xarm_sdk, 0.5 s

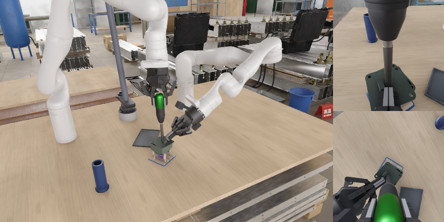R 425 6 257, 2 1 -100, -52 -86 -2, 32. L 429 48 99, -5 -84 -54, -100 7 -1, 0. Camera 1184 -330 605, -82 39 -43, 45 89 -3
right.set_servo_cartesian([425.0, 5.9, 257.2, -179.1, -0.8, -31.1])
right.set_gripper_position(320)
left.set_servo_cartesian([428.7, 48.1, 99.1, -178.9, -57.5, -94.9])
left.set_gripper_position(0)

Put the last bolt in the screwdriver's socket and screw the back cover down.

right.set_servo_cartesian([423.6, 4.4, 251.3, -180.0, -0.6, -31.1])
right.set_gripper_position(4)
left.set_servo_cartesian([428.7, 49.1, 95.5, -179.2, -57.1, -94.7])
left.set_gripper_position(2)
